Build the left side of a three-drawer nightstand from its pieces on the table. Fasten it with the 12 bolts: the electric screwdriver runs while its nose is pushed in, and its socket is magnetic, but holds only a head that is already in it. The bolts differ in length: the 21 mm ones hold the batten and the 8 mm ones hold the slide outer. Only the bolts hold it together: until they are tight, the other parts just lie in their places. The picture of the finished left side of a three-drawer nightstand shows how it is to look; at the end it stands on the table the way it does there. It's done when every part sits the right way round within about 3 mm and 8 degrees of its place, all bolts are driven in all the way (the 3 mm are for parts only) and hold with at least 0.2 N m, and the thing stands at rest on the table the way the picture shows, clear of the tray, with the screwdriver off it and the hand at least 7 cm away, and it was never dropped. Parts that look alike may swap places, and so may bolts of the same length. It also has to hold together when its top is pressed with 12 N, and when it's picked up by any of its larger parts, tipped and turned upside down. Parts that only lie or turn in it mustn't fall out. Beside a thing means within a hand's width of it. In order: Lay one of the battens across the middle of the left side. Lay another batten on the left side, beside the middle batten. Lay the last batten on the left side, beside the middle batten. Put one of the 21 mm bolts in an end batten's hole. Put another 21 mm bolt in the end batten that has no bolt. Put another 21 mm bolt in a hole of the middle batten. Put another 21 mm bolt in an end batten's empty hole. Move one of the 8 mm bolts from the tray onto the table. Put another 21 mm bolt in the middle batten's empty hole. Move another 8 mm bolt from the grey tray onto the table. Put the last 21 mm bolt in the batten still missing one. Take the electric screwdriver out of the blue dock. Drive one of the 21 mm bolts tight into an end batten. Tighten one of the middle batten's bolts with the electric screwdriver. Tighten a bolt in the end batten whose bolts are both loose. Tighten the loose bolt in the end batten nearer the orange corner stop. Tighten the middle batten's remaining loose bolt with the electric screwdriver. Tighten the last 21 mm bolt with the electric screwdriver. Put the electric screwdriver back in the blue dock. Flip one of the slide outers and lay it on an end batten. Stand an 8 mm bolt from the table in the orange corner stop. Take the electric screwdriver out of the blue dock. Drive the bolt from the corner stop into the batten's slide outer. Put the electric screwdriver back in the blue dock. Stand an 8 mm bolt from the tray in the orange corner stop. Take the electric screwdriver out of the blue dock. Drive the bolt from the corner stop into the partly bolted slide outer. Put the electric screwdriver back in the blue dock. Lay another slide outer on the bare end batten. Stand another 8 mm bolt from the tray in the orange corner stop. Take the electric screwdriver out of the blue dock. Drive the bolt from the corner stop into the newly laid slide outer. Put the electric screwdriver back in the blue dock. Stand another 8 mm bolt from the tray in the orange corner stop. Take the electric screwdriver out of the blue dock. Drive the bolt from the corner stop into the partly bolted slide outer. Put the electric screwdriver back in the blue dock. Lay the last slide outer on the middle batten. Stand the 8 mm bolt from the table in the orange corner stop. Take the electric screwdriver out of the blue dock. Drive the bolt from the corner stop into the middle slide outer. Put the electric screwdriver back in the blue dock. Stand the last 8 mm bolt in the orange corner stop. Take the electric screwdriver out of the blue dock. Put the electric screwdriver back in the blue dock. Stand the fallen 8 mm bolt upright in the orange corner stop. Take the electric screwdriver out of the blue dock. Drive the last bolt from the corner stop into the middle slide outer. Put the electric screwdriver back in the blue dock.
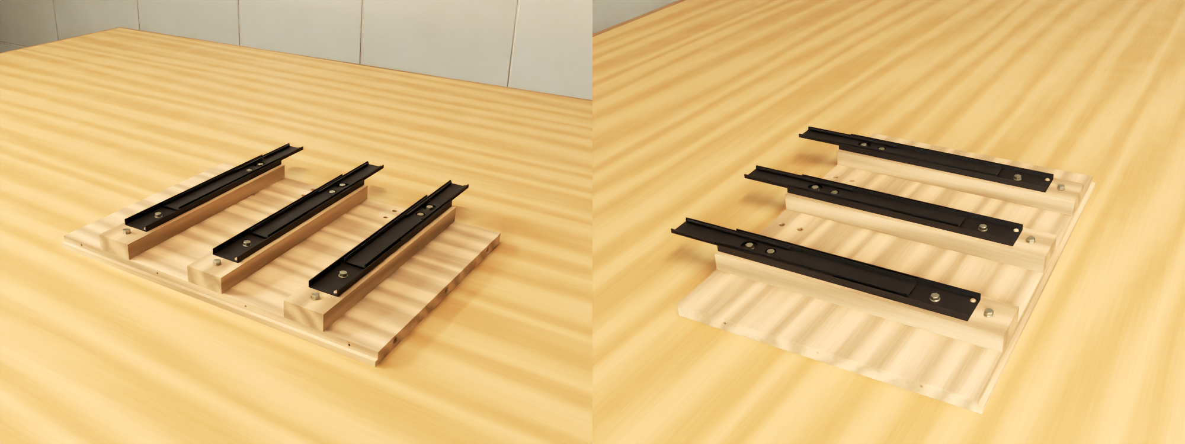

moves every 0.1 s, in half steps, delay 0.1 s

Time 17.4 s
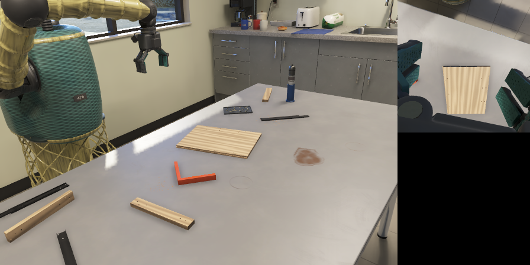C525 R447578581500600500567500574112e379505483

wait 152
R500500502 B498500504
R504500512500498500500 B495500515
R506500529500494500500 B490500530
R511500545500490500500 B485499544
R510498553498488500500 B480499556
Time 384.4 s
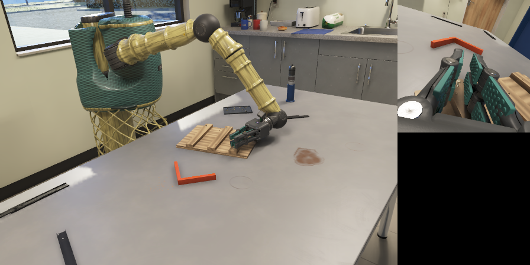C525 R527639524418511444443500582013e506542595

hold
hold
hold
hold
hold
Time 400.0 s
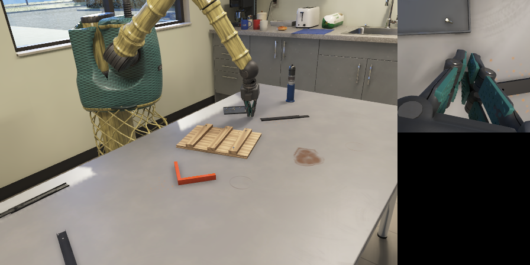C525 R557646614509596526594500465006e485491613

R500506500
R500506500
R500504500
R500504502
R498504502
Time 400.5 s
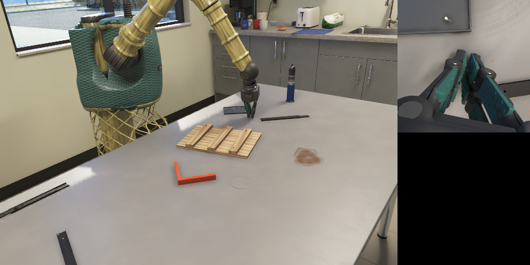C525 R557647614509596526594500465006e486492612

R498506502
R500506500
R500500500
hold
hold
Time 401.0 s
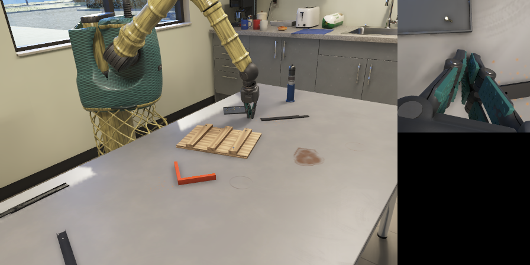C525 R557648614509596526594500465006e486492612

hold
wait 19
R500500500500500500515
R500500500500500500506
hold
hold
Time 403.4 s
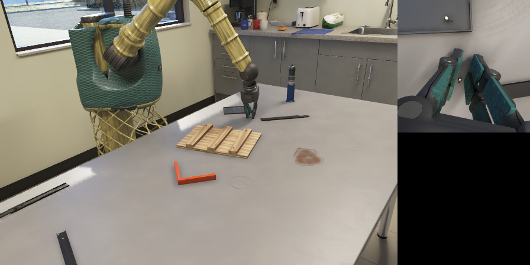C525 R557648614509596526594500465012e486492612

hold
hold
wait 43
R502498502
R502492502
R500486502500494500500
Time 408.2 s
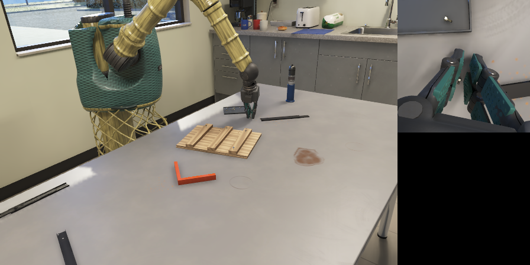C525 R557647614509596526594500465013e486492612

R498482502498488500500
R499480504498480500500
R497478510498470500500
R496476513496460501500
R496476515496452501500
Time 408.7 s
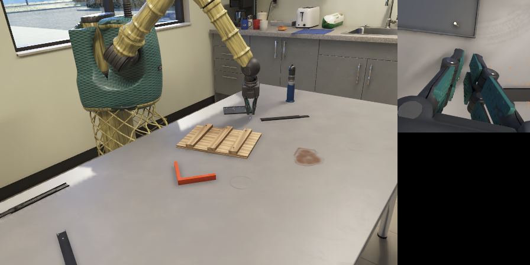C525 R557642616504597525599500484013e484490614

R496480517496444501504
R497488519494438499500
R495494521494436499500
R494494525496434499500
R493496523496434499500
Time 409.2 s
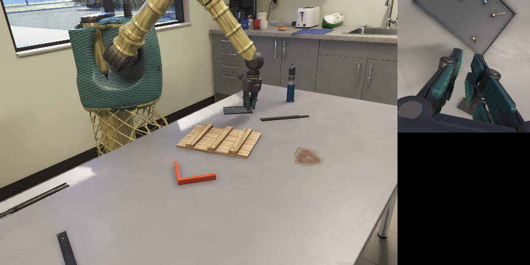C525 R555638621491598519589500545017e484489616

R493498523495436497500
R493500523495436497503e500500502
R494500525495436497500
R494500525497436496506
R496500525497434494500
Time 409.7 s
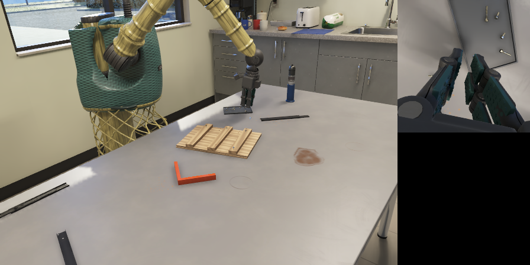C525 R553638628486599508546500589017e485489618

R496500525497434494508
R496502525499436494500
R496504525501436494500
R495506523501436494500e497504482
R495506523501434496500
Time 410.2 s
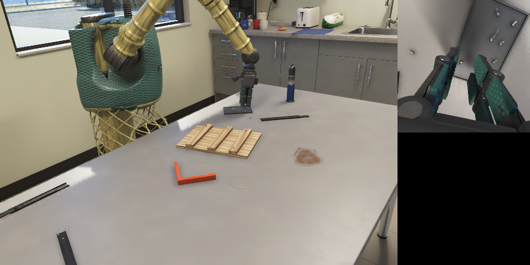C525 R552639634490599500491499600025e484488617

R496508525501434496500
R497510521501438494506
R497510519501444494500
R496510515503452495500e500514474
R498510512504460497500
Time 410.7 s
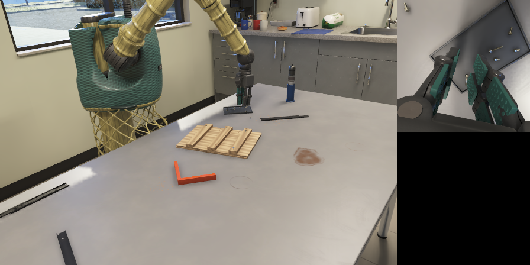C525 R551642640496600497434500575025e484491611

R499510508502470498506
R499506506500480498496
R499502504500488500500
hold
hold
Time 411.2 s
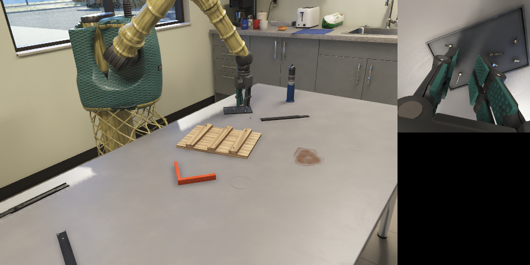C525 R551643641497600497421500562028e485493609

hold
R500500502
hold
hold
hold
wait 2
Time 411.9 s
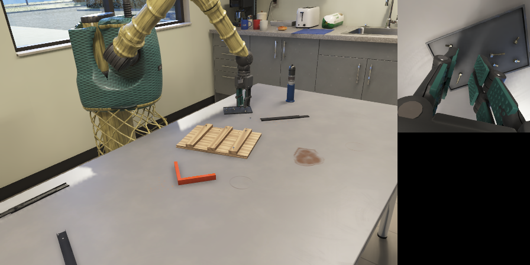C525 R551644641497600497422500562028e485493609

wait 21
R500500500500498500491
R500502500
R500504502500500500488
R498506502
R498510502
R498510500500500498500
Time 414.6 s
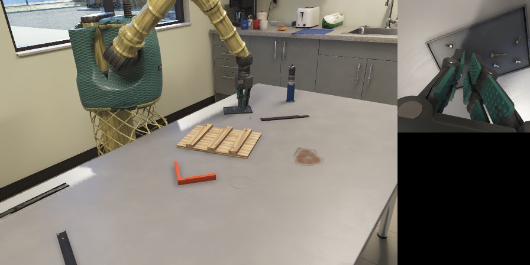C525 R551645641497600497421500562011e486493609

R498510500
R498508500
R500510500
R500508502
R500506502
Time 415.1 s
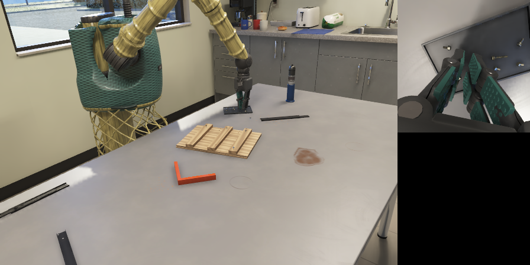C525 R551647641498600497421500562011e487494610

R500504502
R502504502
R502504500
R500500500
hold
hold
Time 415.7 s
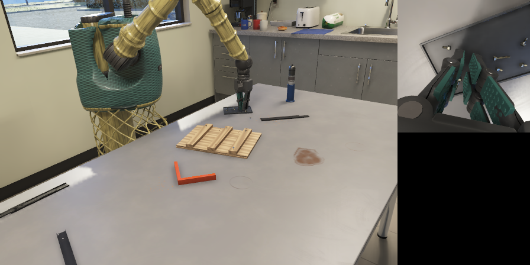C525 R551649641498600497421500562011e488495610

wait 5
R500500500
R500500498
R500500498500500500495
R500500500500500500489
hold
hold
hold
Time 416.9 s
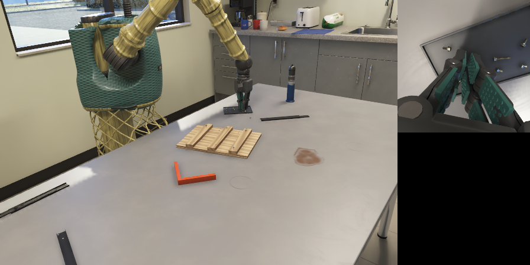C525 R551649641498600497421500562006e487495610

hold
hold
R500500500
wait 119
R500498500
R500492500
R500484498
R497474494496498503500
R494466489495496505500
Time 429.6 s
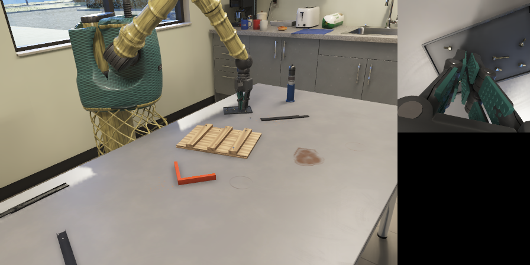C525 R551646640498600497421500561006e486493610

R489454479491494507500
R483446464487492510500
R477444451484488512500
R475446439480486513500
R469452426476484516500e473470512
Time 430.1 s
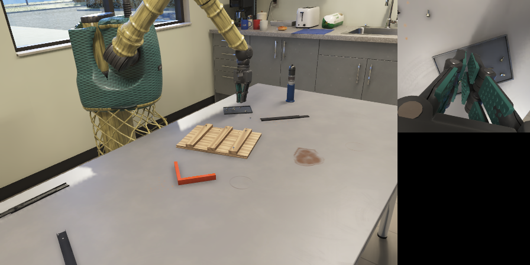C525 R547633631491598485416500555006e477484611

R464460418474484516500
R463466412472484514500
R462472408472484514500e485478524
R462476408472484514500
R462482406471482512500
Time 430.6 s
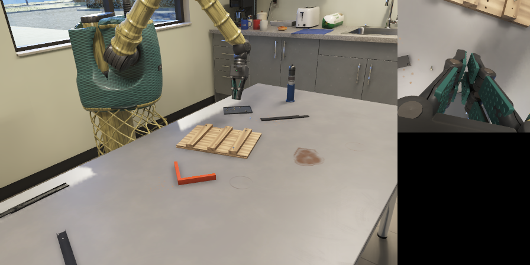C525 R537623607482590461409500541006e472478615

R462484404471482510500e496484529
R462486404471484510500
R462488404471484510500
R461492409471484508500e510496541
R458492407469482507500e516500538
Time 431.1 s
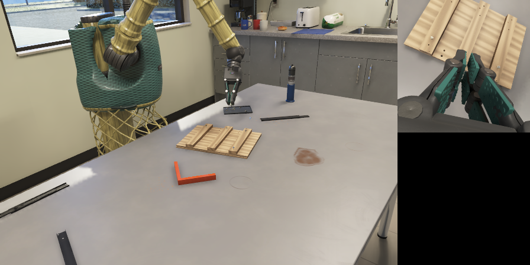C525 R527619581482575437404500526006e472475623

R456494405469482507500
R459498401471482506500e531514536
R464502402468482505500e540526528
R460508407468482503500
R459512413468482503500e555544514
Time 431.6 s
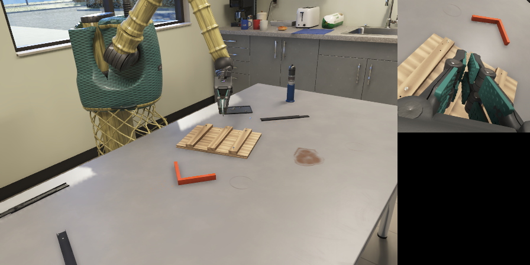C525 R516619554491554416401500510006e480479630

R463514423468482503500
R470518432470484500500e550556485
R476518445476486499500
R480514458480488501500
R486508472484490500500
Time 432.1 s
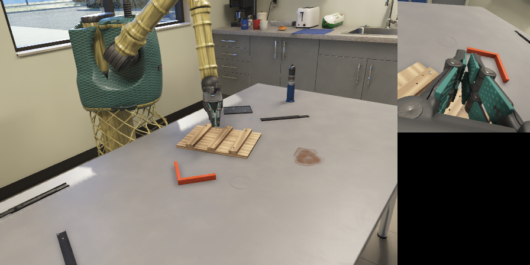C525 R508623535504531405400500496006e492492627

R492506485490494499500
R495504493
R498500498498498500500
hold
R500500502500500500500
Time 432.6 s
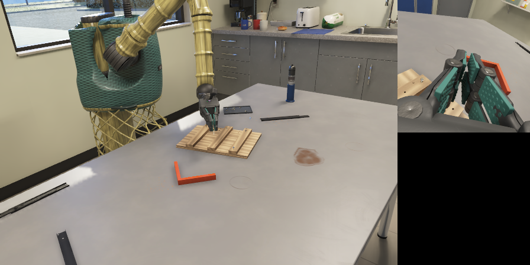C525 R506623532508524403400499491006e494496626

hold
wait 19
R500502500
R498508500
R496518501
R494530503
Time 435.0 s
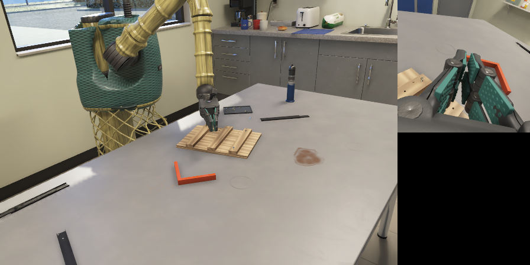C525 R506624532508524403400499491006e495496625

R493536505e518532483
R492536503
R494530501500500498500
R496520501
R498510500
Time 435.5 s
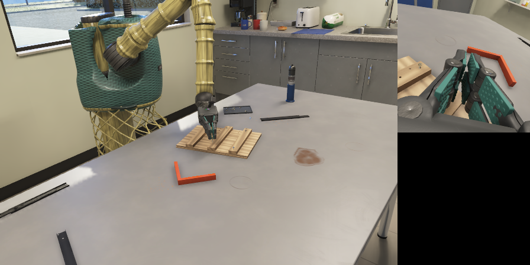C525 R504634533508524403400500491006e499504622

hold
hold
R500500500
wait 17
R498500500
R498502500
R498504500
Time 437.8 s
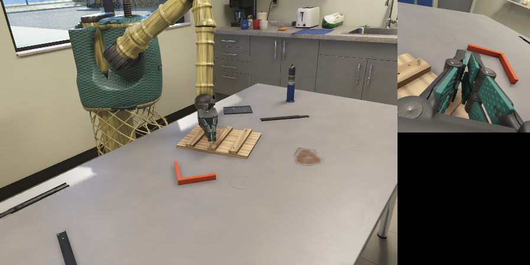C525 R504635533508524403400500491006e500506621

R498504502
R499504504
R500504502
hold
R500502502
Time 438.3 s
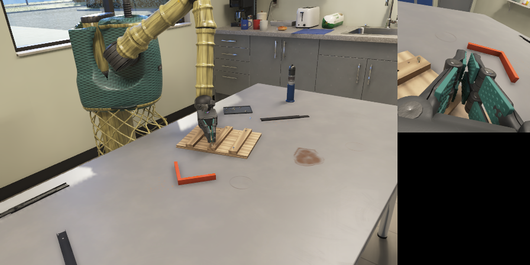C525 R504637533508524403400500491006e501507621

hold
R500500502
R500504502
R500506502
R500500500
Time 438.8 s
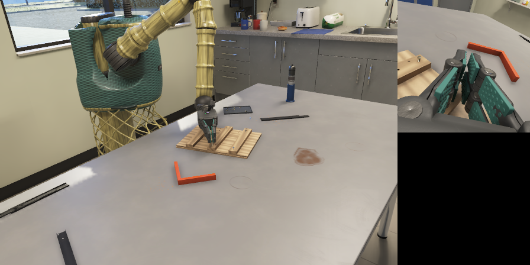C525 R504637533508523403400500491006e501508621

hold
hold
hold
hold
hold
hold
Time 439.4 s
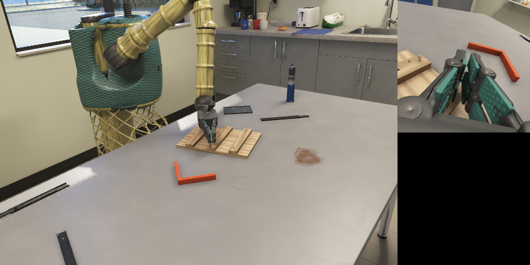C525 R504637533508524403400500491006e501507621

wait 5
R498500500
hold
hold
R500502498
hold
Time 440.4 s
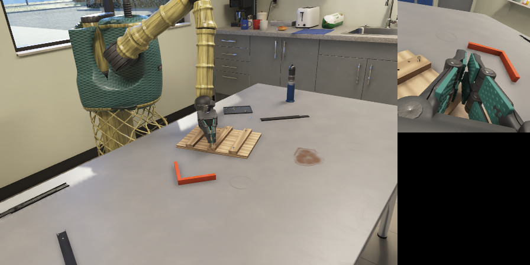C525 R504637533509524403400501491006e501507621

R500502500
R500502500
R500504498
R500504500
R500500500
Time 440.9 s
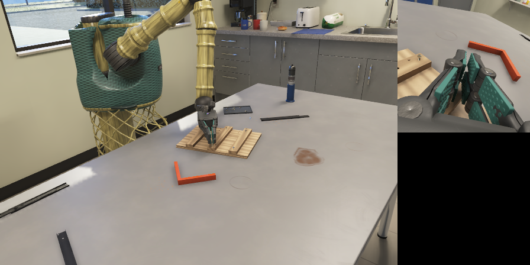C525 R504638533508524403400500491006e501508621

R500498498
hold
hold
hold
hold
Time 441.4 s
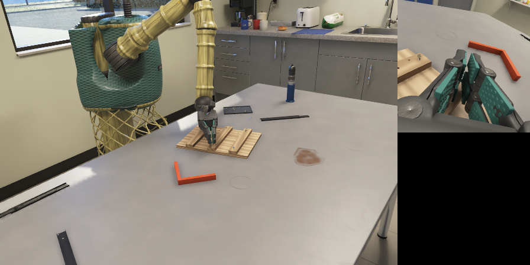C525 R504638533508524403400500491006e501508621

hold
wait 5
R498502500
hold
R500500500500500500500
hold
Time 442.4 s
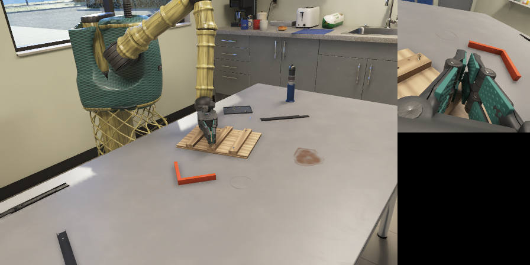C525 R504638533509524403400501491006e502508621

hold
hold
hold
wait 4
R498498500500500500515
R498498500498502500507
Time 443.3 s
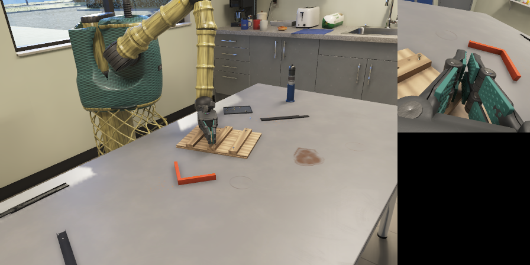C525 R504638533509524403400501491013e501508621

hold
R502500502500500500500
R500500500
hold
hold
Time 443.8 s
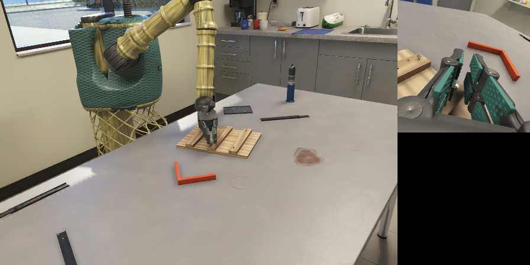C525 R504638533508524403400500492014e502508621

hold
hold
hold
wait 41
R500498502
R500492502
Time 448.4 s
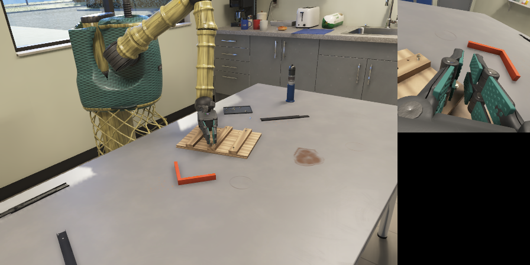C525 R504638533508524403400500492014e502508621

R501484506502498502500
R504478516504496501500
R508472527506494501500
R514470540510492501500
R520470554514490500500
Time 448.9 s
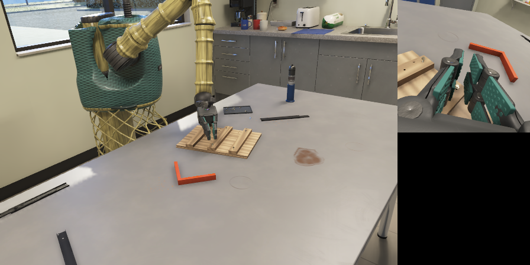C525 R505633538511528405401500488014e497499626

R526472567516488502500e460440534
R530476579517488504505
R531484590519486505500e459446540
R532490598521484505503
R531494603521486505500
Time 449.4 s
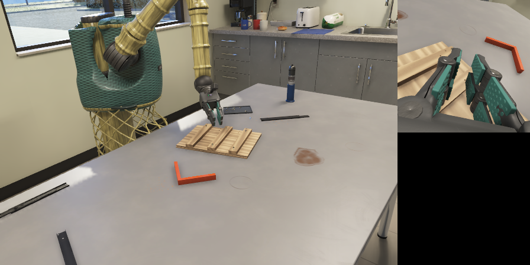C525 R512627559521543412403500476018e486484637

R533498604519486505500
R537500604519486505500
R539500601519486505504e473470540
R539502601519484507500
R539506603517484508506
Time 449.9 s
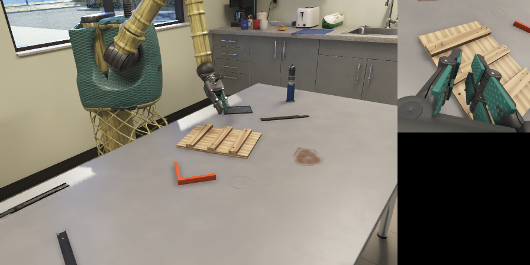C525 R522626587529559424407500464022e479476650

R537508604517486508500
R537508600517486508500
R536510598520486509500e486490528
R537518600520484509503e491494509
R536524598518484510500e499500468
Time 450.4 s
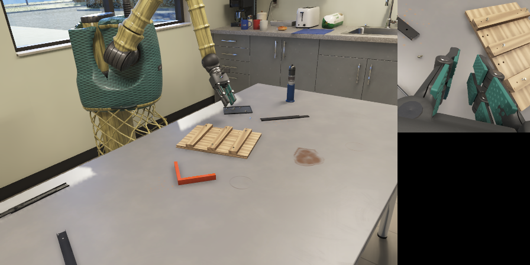C525 R531629615533572439413499451027e476473661

R536526594518484512500e509506462
R530528585518486512500
R525528577516486510500
R519528562513488508500
R516526542511492506500
